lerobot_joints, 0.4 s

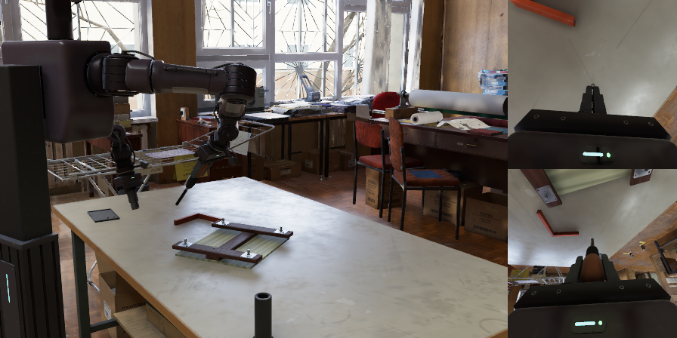R joints 84 56 -104 101 -45 21 46, 475 -125 239, -1 62 -78, -100 -1 0, 34. L joints 73 44 -113 84 -43 4 -132, 470 191 70, 1 -29 -96, -99 -15 4, 2. Torso joints 846. Base. Camera -931 -1360 651, 80 57 -21, 58 -82 0
{"right_j1.pos": 83.8, "right_j2.pos": 56.5, "right_j3.pos": -104.1, "right_j4.pos": 100.8, "right_j5.pos": -44.5, "right_j6.pos": 20.9, "right_j7.pos": 46.5, "right_grip.pos": 31, "left_j1.pos": 73.3, "left_j2.pos": 44.2, "left_j3.pos": -113.4, "left_j4.pos": 84.2, "left_j5.pos": -42.9, "left_j6.pos": 4.2, "left_j7.pos": -131.7, "left_grip.pos": 1, "t1.pos": 845.7, "forward.pos": 0.0, "left.pos": 0.0, "turn_left.pos": 0.0}

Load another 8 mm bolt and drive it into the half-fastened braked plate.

{"right_j1.pos": 82.2, "right_j2.pos": 54.4, "right_j3.pos": -105.6, "right_j4.pos": 95.6, "right_j5.pos": -37.6, "right_j6.pos": 26.6, "right_j7.pos": 45.8, "right_grip.pos": 1, "left_j1.pos": 71.7, "left_j2.pos": 37.1, "left_j3.pos": -109.7, "left_j4.pos": 82.6, "left_j5.pos": -39.6, "left_j6.pos": 7.2, "left_j7.pos": -131.8, "left_grip.pos": 0, "t1.pos": 843.0, "forward.pos": -0.1, "left.pos": -0.2, "turn_left.pos": 0.0}
